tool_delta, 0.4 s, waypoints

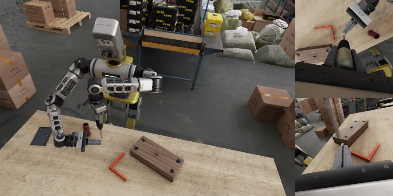R -215 929 675, 97 21 14, 15 1 -99, 2. L -198 733 681, 0 100 0, -56 0 83, 36. Base. Camera 1077, 5 65 76, 100 -7 0

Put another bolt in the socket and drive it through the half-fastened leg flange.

R503500503500500500499 L500500499500500500490 B500500500
